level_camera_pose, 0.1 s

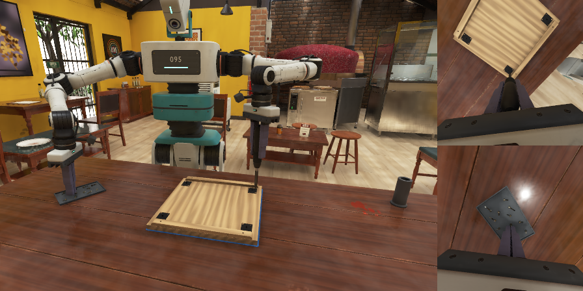R -524 424 762, -7 100 0, 4 0 -100, 2. L 139 284 784, 0 100 -1, -55 0 84, 30. Base. Camera 440, 0 31 95, 100 -1 0
R369606440493600500504500400002 L535571446500600499445500584030 B500500500

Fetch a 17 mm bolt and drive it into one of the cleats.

R369605441493600500504500400000 L535571446500600499445500584001
